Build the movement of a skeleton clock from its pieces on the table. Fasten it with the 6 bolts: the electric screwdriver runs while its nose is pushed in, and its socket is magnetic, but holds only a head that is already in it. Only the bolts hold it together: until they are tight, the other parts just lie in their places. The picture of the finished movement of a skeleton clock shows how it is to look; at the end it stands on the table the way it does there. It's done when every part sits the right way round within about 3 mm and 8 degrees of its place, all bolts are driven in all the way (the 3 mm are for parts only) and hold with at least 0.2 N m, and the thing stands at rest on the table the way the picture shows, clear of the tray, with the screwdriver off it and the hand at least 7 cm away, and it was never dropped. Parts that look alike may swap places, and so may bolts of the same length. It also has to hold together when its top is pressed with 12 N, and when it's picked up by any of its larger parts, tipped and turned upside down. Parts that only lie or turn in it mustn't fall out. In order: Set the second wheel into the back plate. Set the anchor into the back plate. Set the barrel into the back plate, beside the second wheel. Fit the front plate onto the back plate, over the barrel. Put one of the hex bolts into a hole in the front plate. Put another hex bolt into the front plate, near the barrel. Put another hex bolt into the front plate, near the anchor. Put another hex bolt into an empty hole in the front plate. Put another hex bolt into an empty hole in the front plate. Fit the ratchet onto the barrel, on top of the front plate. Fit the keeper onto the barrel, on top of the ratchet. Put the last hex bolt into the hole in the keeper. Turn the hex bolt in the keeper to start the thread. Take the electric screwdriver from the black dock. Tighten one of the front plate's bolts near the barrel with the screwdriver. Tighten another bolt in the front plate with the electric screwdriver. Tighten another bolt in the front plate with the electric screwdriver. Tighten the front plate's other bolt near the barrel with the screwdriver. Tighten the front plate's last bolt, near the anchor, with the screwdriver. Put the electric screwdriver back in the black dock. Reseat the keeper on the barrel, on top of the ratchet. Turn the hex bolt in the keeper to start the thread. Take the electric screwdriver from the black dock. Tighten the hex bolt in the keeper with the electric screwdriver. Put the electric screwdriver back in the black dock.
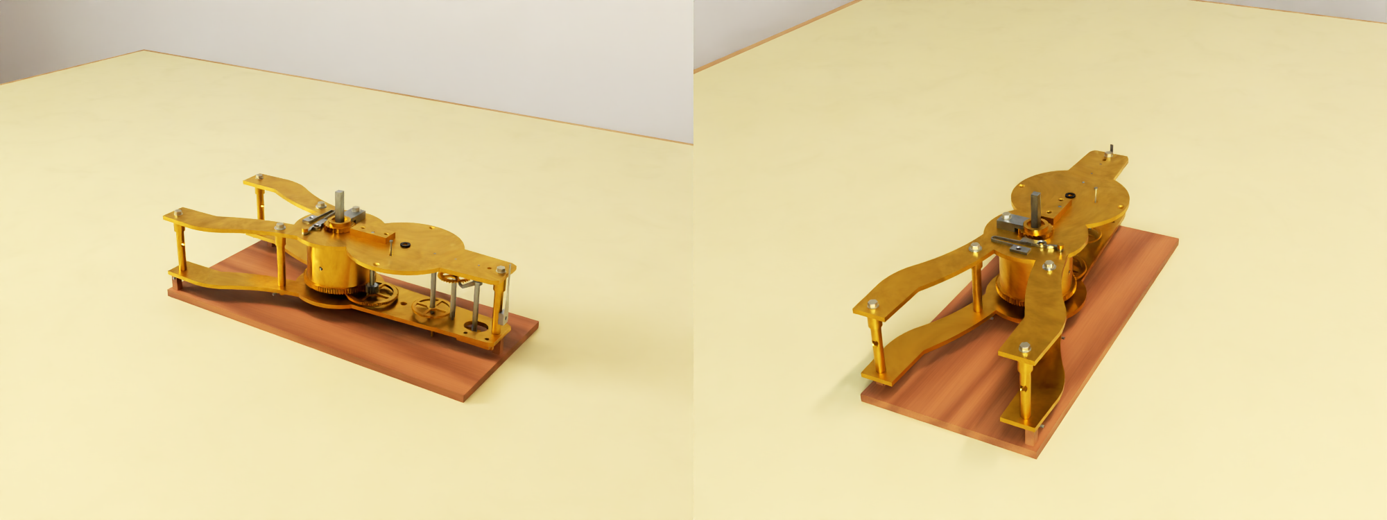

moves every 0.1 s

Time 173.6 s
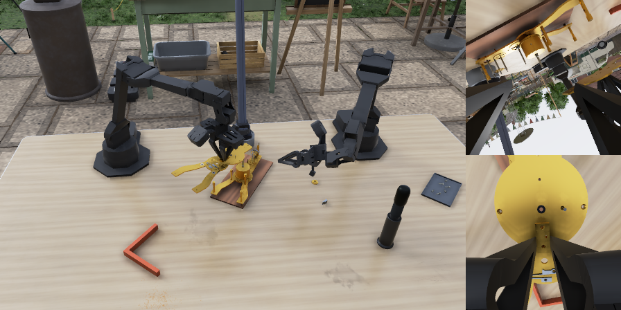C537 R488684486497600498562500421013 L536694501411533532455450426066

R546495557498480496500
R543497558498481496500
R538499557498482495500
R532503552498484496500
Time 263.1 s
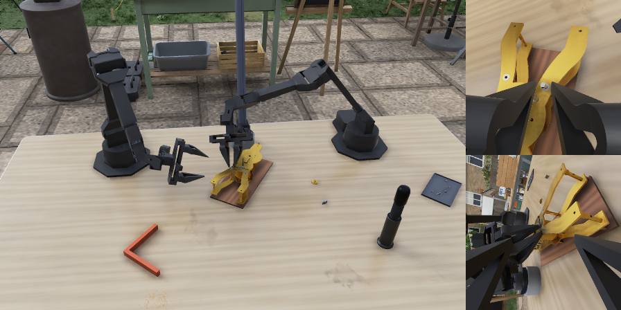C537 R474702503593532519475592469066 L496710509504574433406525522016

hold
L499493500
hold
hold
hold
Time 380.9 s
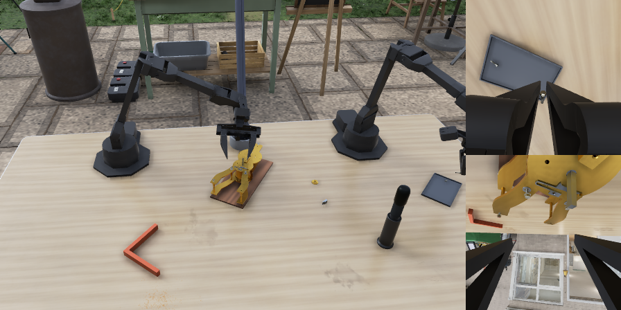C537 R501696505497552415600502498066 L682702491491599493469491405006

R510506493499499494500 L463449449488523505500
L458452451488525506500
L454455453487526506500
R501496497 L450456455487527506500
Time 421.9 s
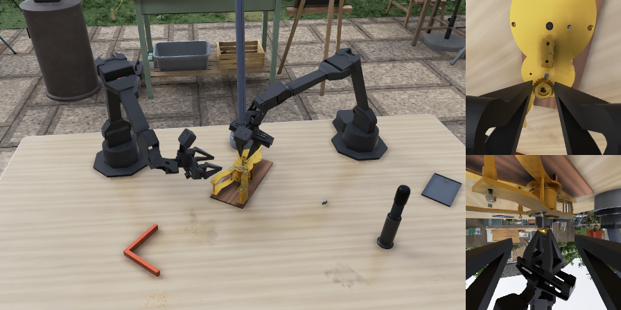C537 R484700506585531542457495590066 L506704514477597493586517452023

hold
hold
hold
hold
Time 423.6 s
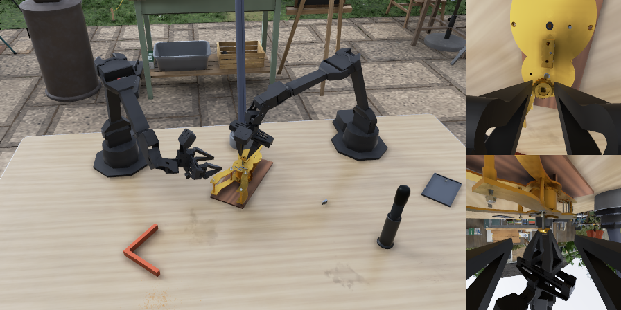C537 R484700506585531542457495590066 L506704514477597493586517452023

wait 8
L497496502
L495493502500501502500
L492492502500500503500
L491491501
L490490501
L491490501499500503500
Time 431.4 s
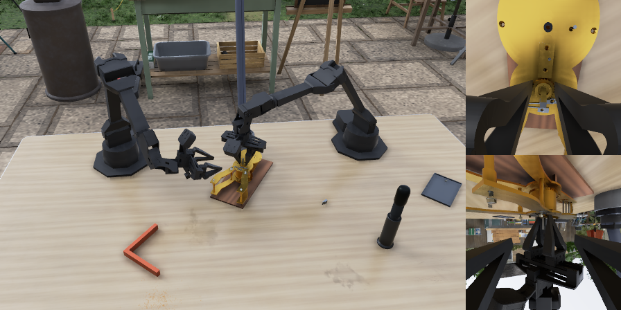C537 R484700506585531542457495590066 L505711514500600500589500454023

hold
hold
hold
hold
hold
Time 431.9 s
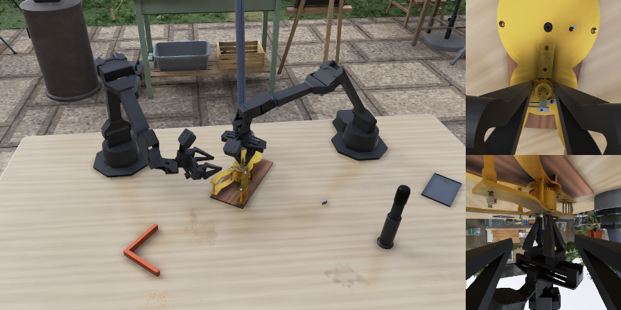C537 R484700506585531542457495590066 L505711514500600500589500454023

hold
hold
hold
hold
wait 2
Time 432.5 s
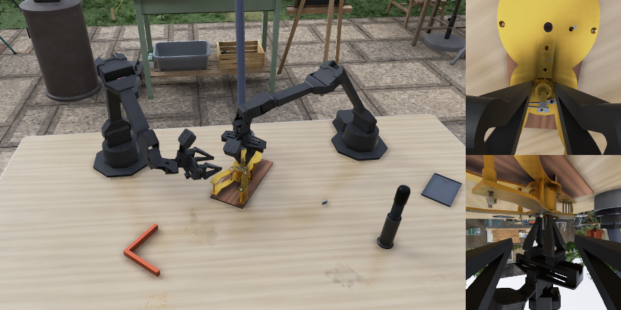C537 R484700506585531542457495590066 L505711514500600500589500454023

hold
hold
hold
hold
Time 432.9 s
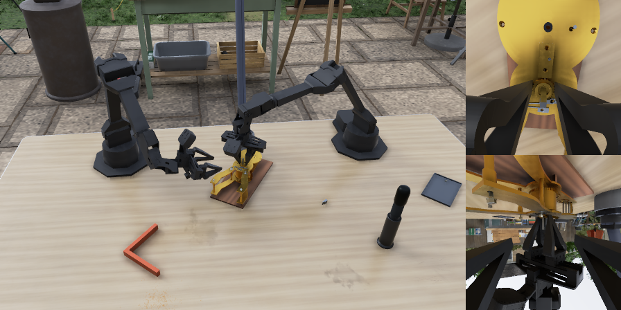C537 R484700506585531542457495590066 L505711514500600500589500454023

hold
hold
hold
hold
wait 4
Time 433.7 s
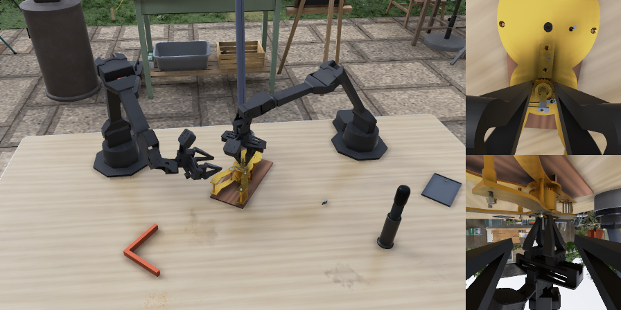C537 R484700506585531542457495590066 L505711514500600500589500454023

hold
hold
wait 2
L497497509501501501514
L497497509501501501505
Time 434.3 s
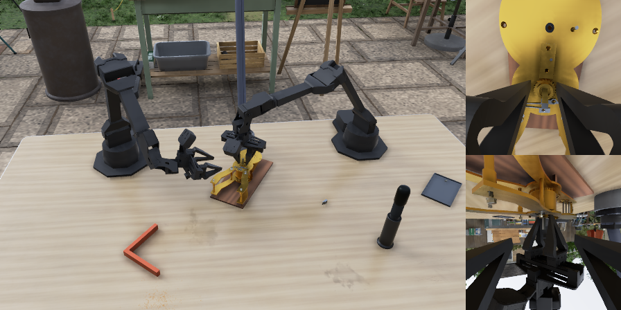C537 R484700506585531542457495590066 L505711514499600501589501454027

hold
L500497506501501500500
L498497507
hold
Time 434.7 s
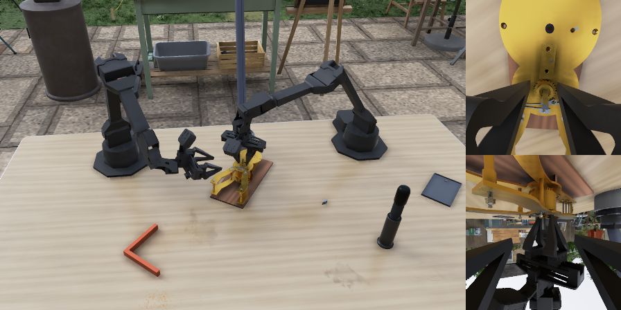C537 R484700506585531542457495590066 L505711514500600501589501454028

hold
hold
hold
hold
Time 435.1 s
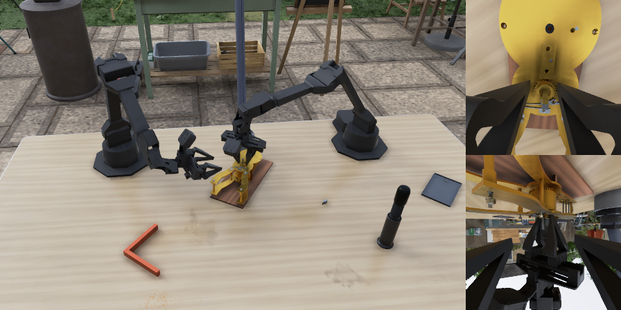C537 R484700506585531542457495590066 L505711514500600501589501454028

hold
hold
hold
hold
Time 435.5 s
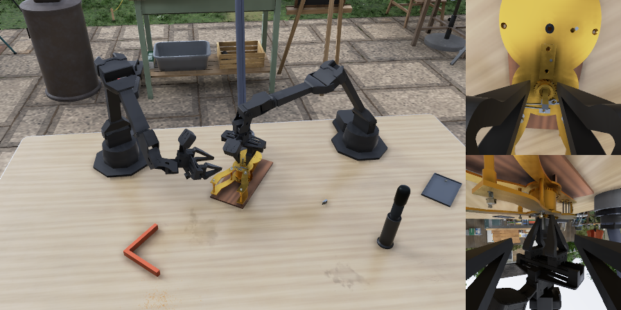C537 R484700506585531542457495590066 L505711514500600501589501454028

hold
hold
hold
hold
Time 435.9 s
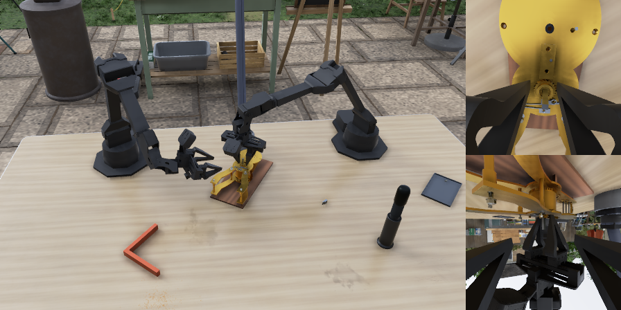C537 R484700506585531542457495590066 L505711514500600501589501454028

hold
hold
hold
hold
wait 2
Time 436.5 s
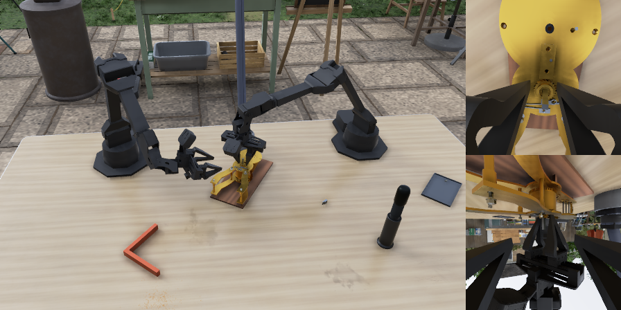C537 R484700506585531542457495590066 L505711514500600501589501454028

hold
hold
hold
hold
hold
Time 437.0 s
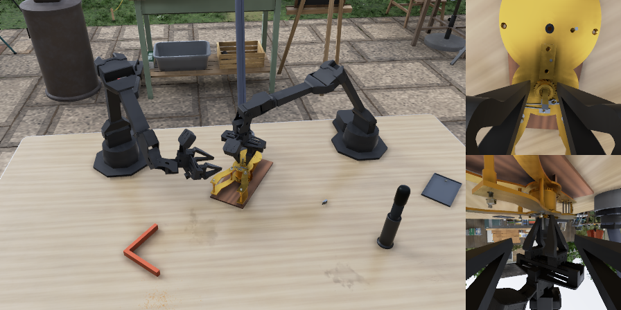C537 R484700506585531542457495590066 L505711514500600501589501454028

hold
hold
hold
hold
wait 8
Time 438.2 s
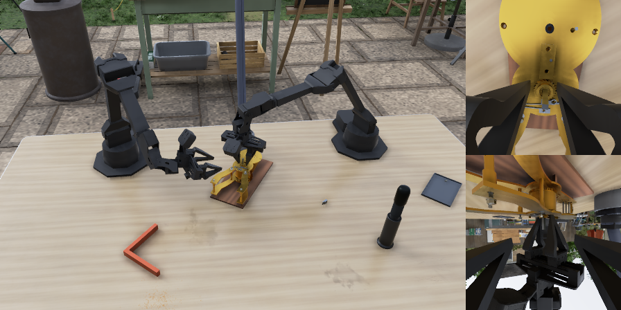C537 R484701506585531542457495590066 L505711514500600501589501454028

hold
hold
hold
hold
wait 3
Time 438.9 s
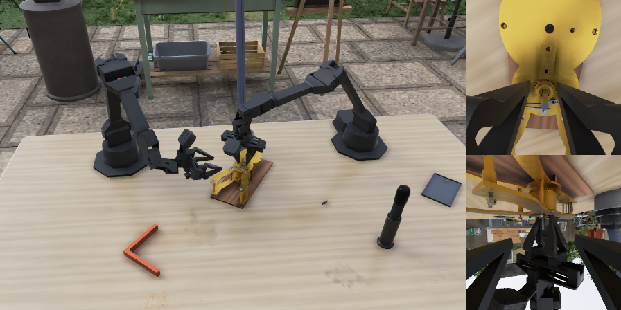C537 R484701506585531542457495590066 L505711514500600501589501454028

hold
hold
hold
hold
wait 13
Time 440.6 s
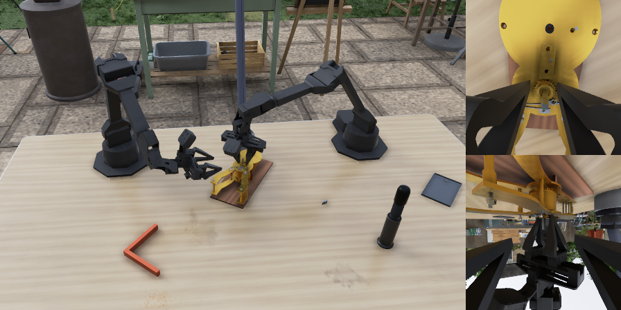C537 R484701506585531542457495590066 L505711514500600501589501454028

hold
hold
hold
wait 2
L498494506
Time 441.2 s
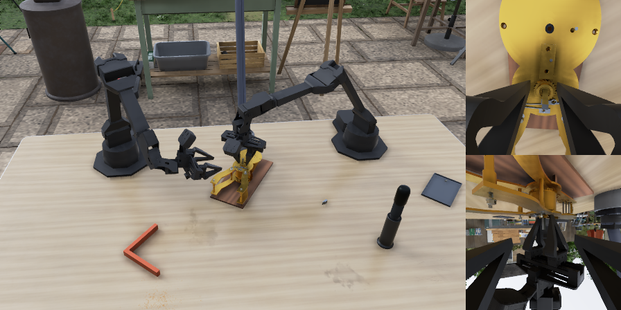C537 R484701506585531542457495590066 L505711514500600501589501454028

L496482505500501503500
L495470503499501505500
L494461502498501505500
L494451499497500506500
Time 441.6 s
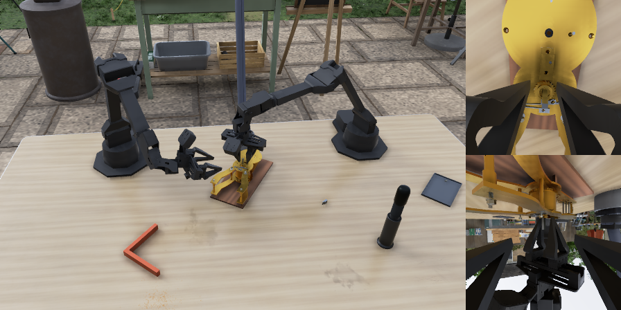C537 R484701506585531542457495590066 L505709515500600502589500454028

L497443496496498506500
L501440493496495505500
L507443489497489503500
L512449485498483502505
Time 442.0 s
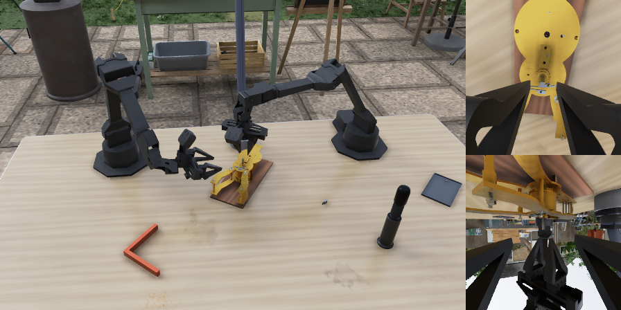C537 R484701506585531542457495590066 L506698514501600501591499460028

L519458479498476501500
L523465475498470499505
L527473474498466498500
L530479475499464496504
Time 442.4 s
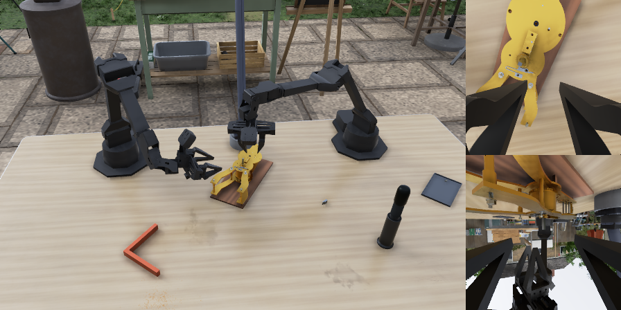C537 R484701506585531542457495590066 L512694509506600502599494486034

L531484475498464496500
L532487476498464495504
L532491476497464494500
L531494477497463494504
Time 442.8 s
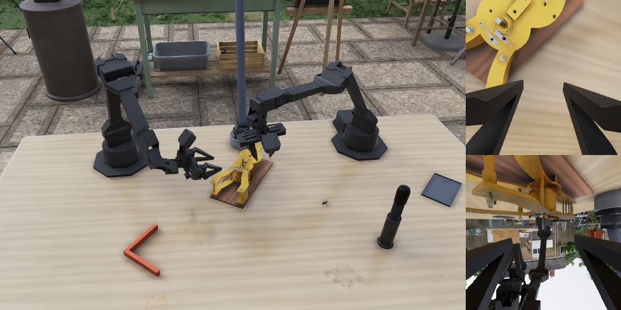C537 R484701506585531542457495590066 L522695502513599505595486526042

L531498478497463493500
L532502479497464492504
L533506480497464491500
L533510481497464490504
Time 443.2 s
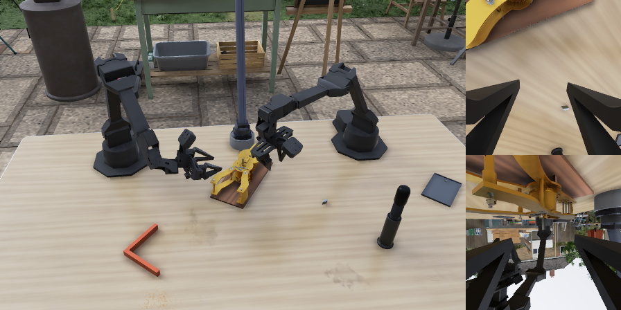C537 R484701506585531542457495590066 L532698495521597510572478566054

L533511482496464490500
L534510483496464490503
L534508484495465489500
L535507485495465489503
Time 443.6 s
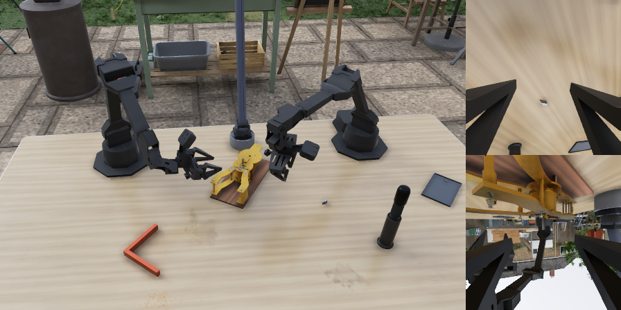C537 R484701506585531542457495590066 L542702490528595516537474589060

L535507486495465489500
L535508488495465488500
L535508488494465488500
L536508490494465487500
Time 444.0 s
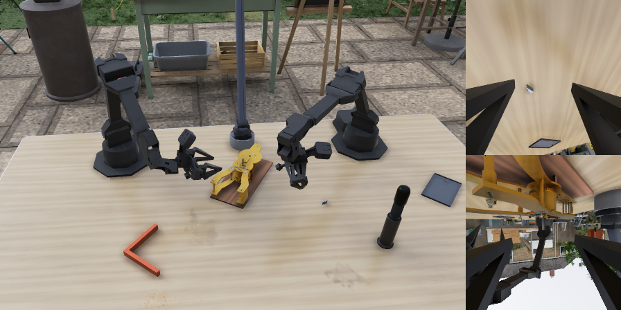C537 R484701506585531542457495590066 L553706486533592522496477597060

L536508491493466487500
L536508492494466486500
L535508493493467486500
L534507494494469487500
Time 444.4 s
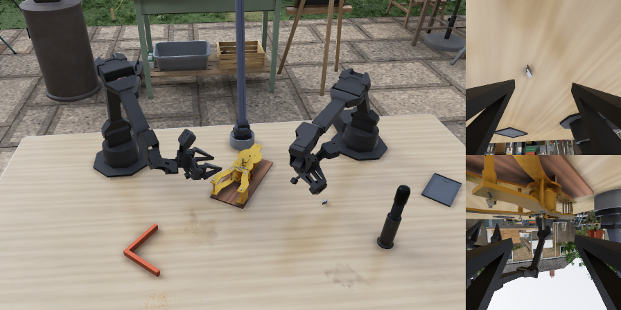C537 R484701506585531542457495590066 L562709485537588529462486591060

L530506495494473488500
L525504496495478490500
L519502497496483492500
L513500498497488495500
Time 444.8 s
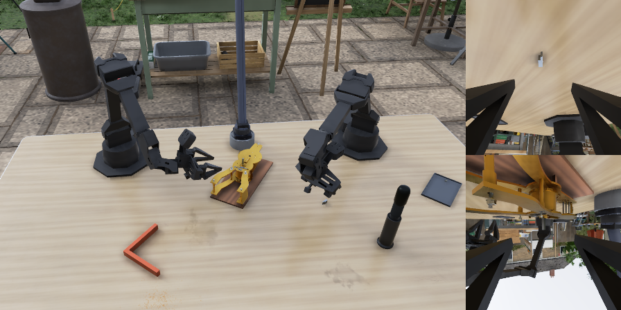C537 R484701506585531542457495590066 L571712484539585535437498577060

L508498499498493497500
L505497499
hold
hold
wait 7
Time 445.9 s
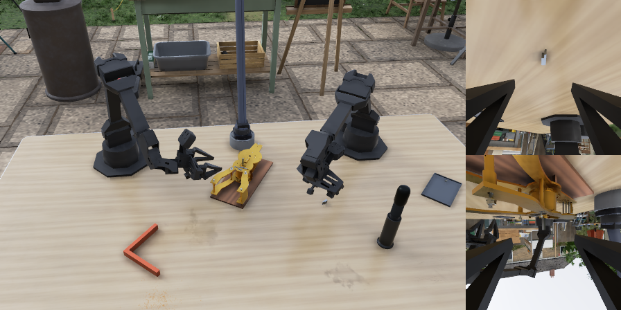C537 R484701506585531542457495590066 L572713484540584536434499575060

hold
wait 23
L501497498499499500492
L501502498
L501508497499500500469
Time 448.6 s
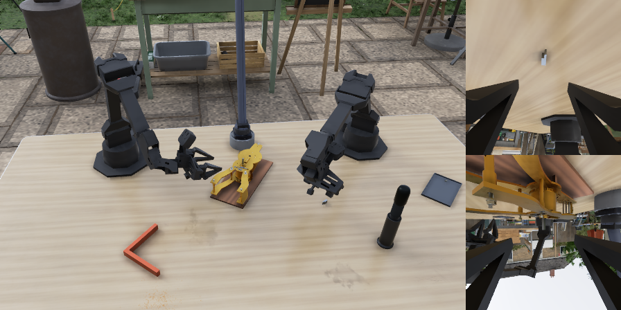C537 R484701506585531542457495590066 L572713484540584536434499575052

L501516497
L501521497498500501477
L501520498
L501515498
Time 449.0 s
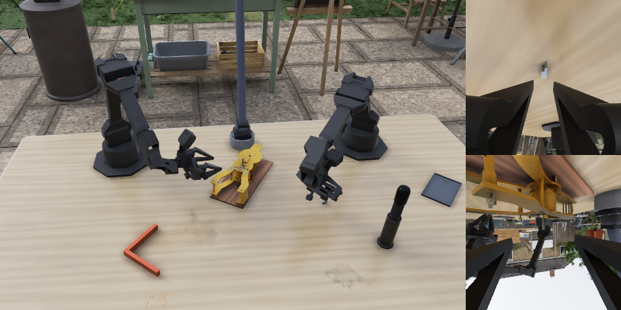C537 R484701506585531542457495590066 L572719483540585536434499576021

L501508498499499500500
hold
hold
hold
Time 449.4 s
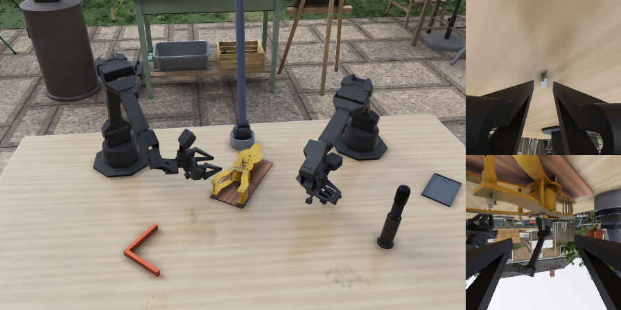C537 R484701506585531542457495590066 L573723484540584536434499576020

hold
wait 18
L499499498
L497503497
L497506497
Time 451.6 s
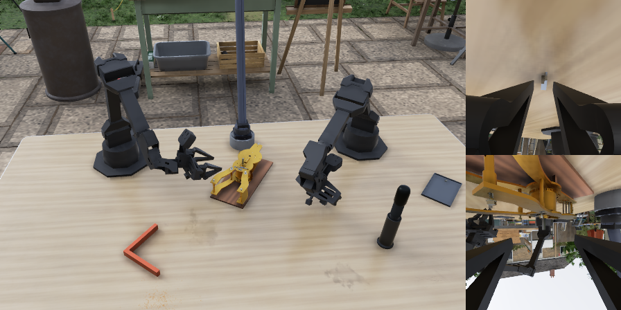C537 R484701506585531542457495590066 L573724484540584536434499575020

L496506497
L496503496
L496502497
hold
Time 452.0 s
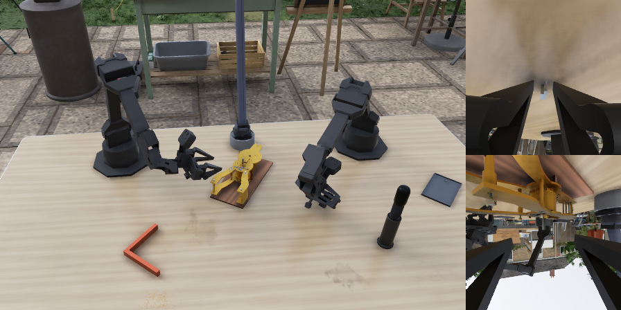C537 R484701506585531542457495590066 L573727483540584536434499575020

L496498497
L496497497
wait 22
L496494497
L497490496497500502500
L497487496
hold
L497487496497500502480
hold
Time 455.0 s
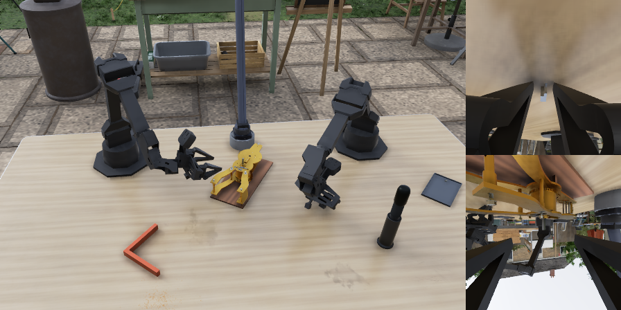C537 R484701506585531542457495590066 L572727483540584536434499575020

hold
hold
hold
hold
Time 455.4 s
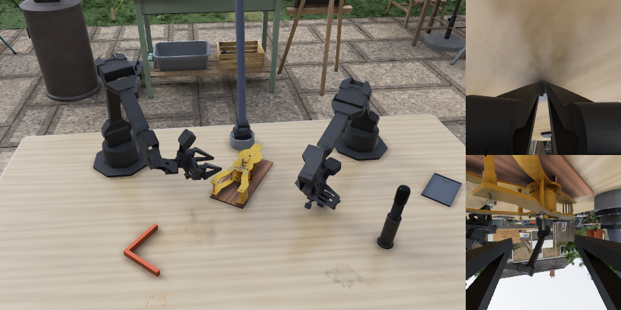C537 R484701506585531542457495590066 L572727483540584536434499575006

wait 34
L497487496
R503491498495499498500 L496483495
R504487499491497497500 L496477494496500503500
R506485500486494496500 L495470494
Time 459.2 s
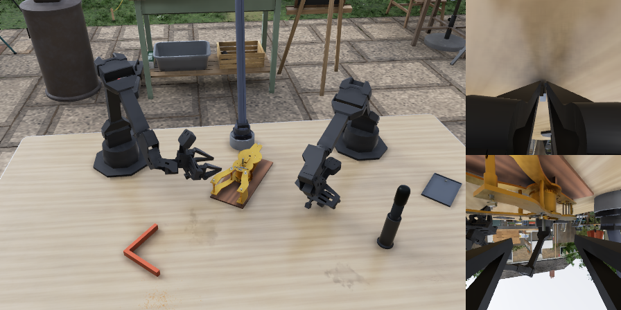C537 R484701506585532542457496590066 L572727483541584537434499575006

R508481500481491496500 L494463494
R509481500476489496500 L489455496494498506500
R509480499472488496497 L483450499492496509500
R510479498469486495507 L471448503490491514500
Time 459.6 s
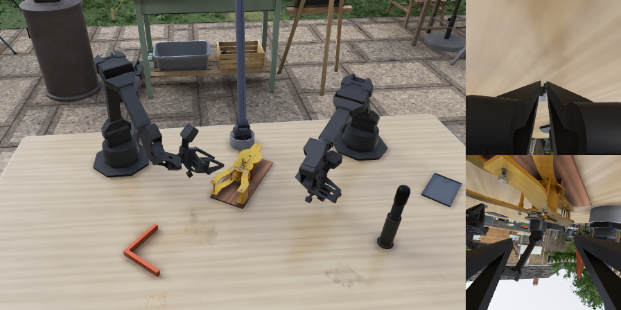C537 R485699506581540543448514584063 L571719483538585536433499574006

R511477497467486495493 L460449506488486519500
R512475495465485495500 L448451508487482524500
R512473494464485494490 L440453508486479528500
R513470492464485494500 L437454509488477529500
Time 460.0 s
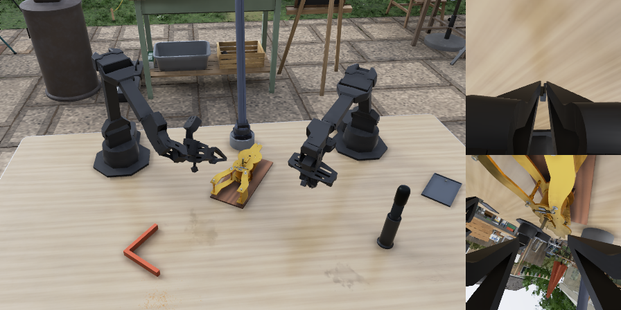C537 R487696505575552540436541565048 L558708485514594531421492560006

R513469490464486493493 L437454509490476529500
R514466489464487493500 L439452509493475529500
R514464488464487493493 L441449509495475530500
R515461488464487492500 L444446508497474530500
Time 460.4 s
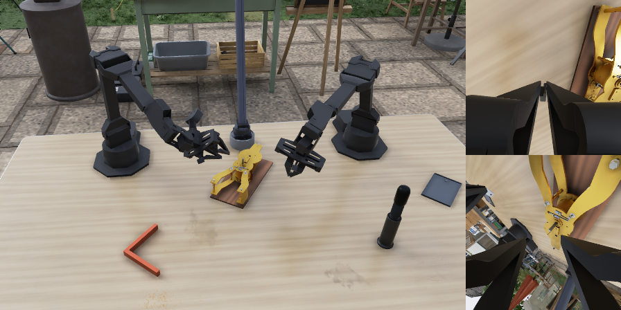C537 R490690503572562531431563536034 L540698488479595523412471538006

R516458487463487492493 L447443508499474529500
R517455487463488492500 L451442507501475528500
R518453487463488491495 L456441507502476527500
R520451488464488491500 L463445506503479524500
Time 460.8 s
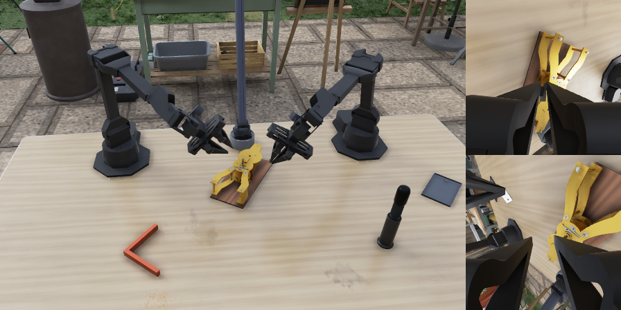C537 R495682499572567517432573501022 L525686489448584515416447511006

R521450489465489491500 L471449505503482521500
R523456490468491492500 L479457504503486516500
R524463492472492493500 L486463504502490513500
R524471493478493493500 L491471504500494509500
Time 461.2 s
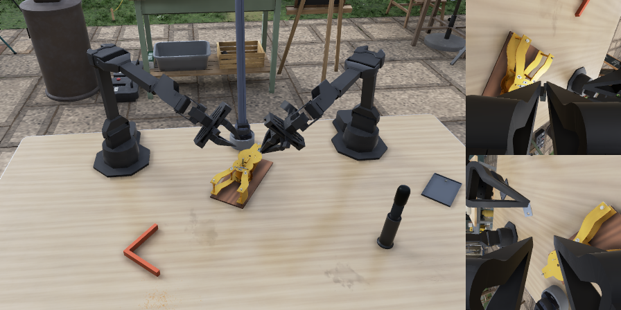C537 R500674496574567504436572472022 L518678489434575509425434495006

R525479495483495494500
R526491496
R528499497
R526502499496499497500
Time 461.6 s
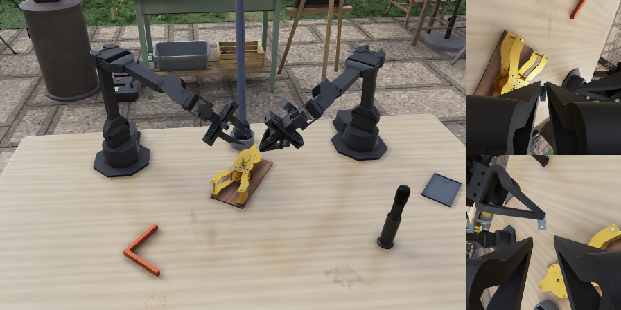C537 R508672494576565498441569458022 L516676489431572507427432491006

R521501499
R515496499
hold
hold
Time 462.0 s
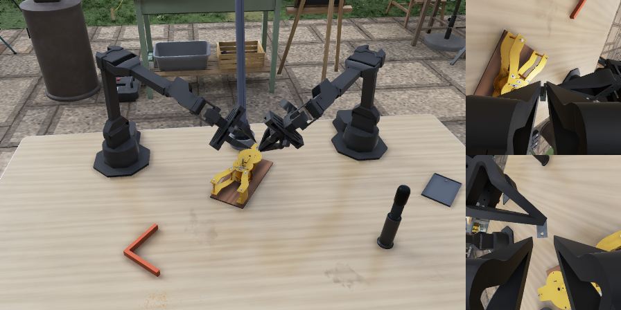C537 R512675494576565497441568457022 L516676489431572507427432491006

hold
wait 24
R506489500
R509491500
R511492500
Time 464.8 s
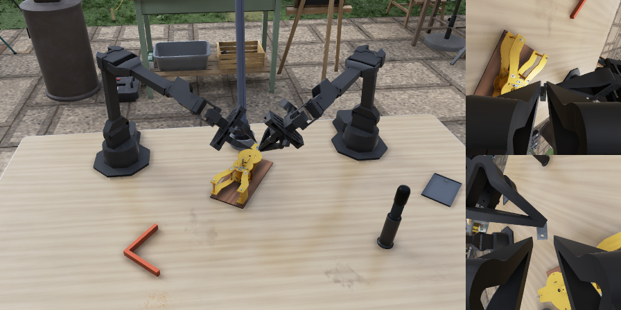C537 R512675494576565497441568457022 L516676490431572507427432491006

R512492500
R511491500
R509490500
R508490500
